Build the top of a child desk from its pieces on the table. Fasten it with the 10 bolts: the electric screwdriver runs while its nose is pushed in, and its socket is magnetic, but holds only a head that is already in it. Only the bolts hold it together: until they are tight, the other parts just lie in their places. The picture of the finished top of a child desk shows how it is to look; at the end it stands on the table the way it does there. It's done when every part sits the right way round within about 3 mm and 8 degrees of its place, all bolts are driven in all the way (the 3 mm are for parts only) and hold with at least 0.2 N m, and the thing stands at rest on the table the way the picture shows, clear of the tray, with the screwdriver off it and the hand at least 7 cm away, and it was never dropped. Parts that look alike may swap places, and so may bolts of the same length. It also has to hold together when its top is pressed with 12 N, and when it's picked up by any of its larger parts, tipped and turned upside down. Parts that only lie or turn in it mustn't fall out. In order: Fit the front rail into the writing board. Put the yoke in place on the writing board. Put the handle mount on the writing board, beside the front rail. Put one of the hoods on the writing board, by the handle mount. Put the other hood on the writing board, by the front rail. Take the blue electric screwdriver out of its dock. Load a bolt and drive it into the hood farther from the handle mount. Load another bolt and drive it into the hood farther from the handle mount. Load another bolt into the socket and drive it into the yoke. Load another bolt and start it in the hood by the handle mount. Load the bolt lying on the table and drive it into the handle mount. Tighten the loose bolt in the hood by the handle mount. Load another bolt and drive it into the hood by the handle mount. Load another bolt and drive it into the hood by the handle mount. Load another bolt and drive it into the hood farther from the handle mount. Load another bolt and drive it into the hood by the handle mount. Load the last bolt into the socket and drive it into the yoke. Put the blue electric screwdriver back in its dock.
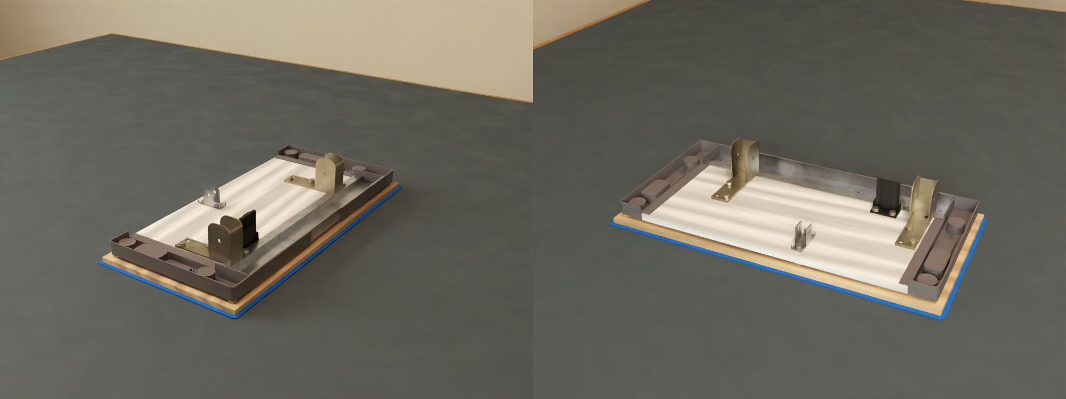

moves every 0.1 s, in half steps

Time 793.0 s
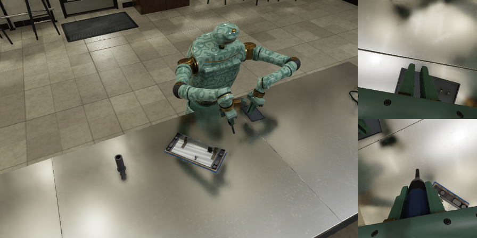C543 R562752504528594518531509405029e495723540 L602790563471594482461505592011e674733618

R424466426470502522500 L508510594520532456500
R426474431475502522500 L507506573517526466500
R436488443483502523500 L505504548512516477500
R451510458491502520500 L505502528508508486500
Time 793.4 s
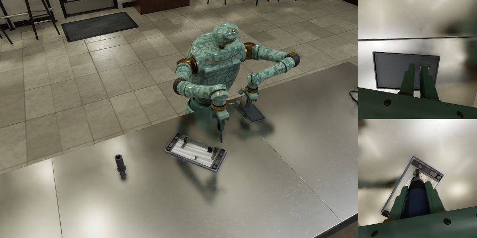C543 R544747488510600498529496404029e496718541 L604792581498600499483501599011e669724614

R466534474499502517500 L502500514503504493500
R479550488503502512500 L500498504501502498500
R490554498505500509500
R498544504
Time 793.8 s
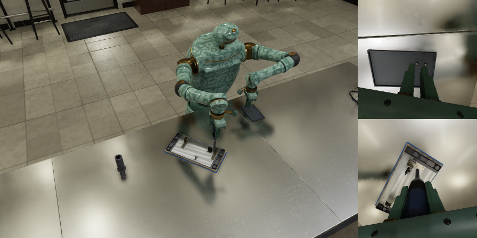C543 R539757484500600500528500404029e498723540 L605792583501600501485500599011e669723613

R500528504
R500512504
R501502503
hold
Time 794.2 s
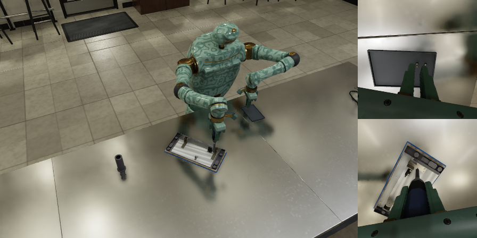C543 R539761484500600500528500404029e496725540 L605792583500600501485499599011e669723613

hold
hold
hold
hold
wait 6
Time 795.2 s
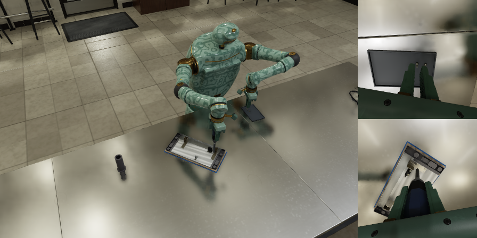C543 R539761484500600500528500404029e496725540 L605792583500600501485499599011e669723613

hold
hold
hold
hold
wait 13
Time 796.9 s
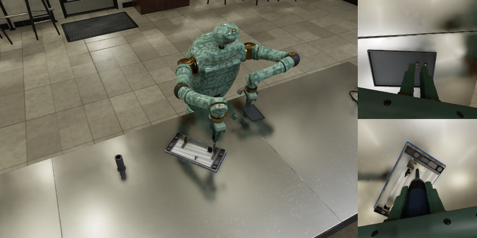C543 R539761484500600500528500404029e496725540 L605792583500600501485499599011e669723613

hold
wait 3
R499498502 L499500502
R499504502 L499512502
R497512501 L498526504500498500500
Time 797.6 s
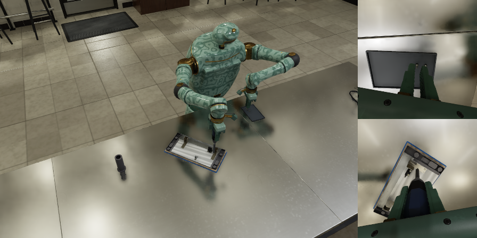C543 R539763484500600500528500404029e496726540 L605794583500600501485499599011e669724613

R497516501 L499534502
R497514501 L499536502500498500500
R497508501 L499524502
R497502501 L498514504
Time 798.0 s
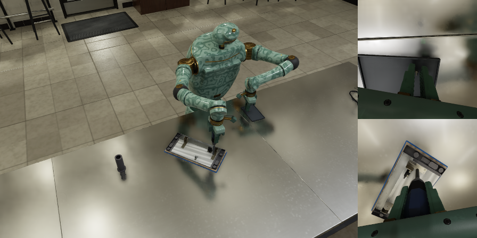C543 R539766484500600500529500404029e495728540 L604801583500600501484499599011e668728612

R499500502
R499502502 L499502502
R500502500 L500500500
R500504500
